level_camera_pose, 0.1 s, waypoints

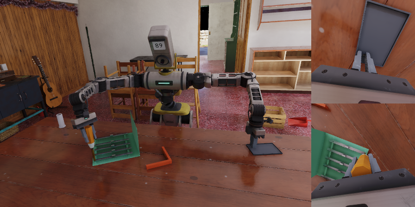R -360 507 858, 19 96 -18, -66 -1 -75, 33. L 493 641 920, 0 100 0, 0 0 -100, 12. Base. Camera 1417, -2 37 93, 100 6 0
R410627464519596482434499425033 L623660480500600500500500400012 B500500500

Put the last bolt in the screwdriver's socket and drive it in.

R410627464519597482434499425023 L623659480500600500499500400012
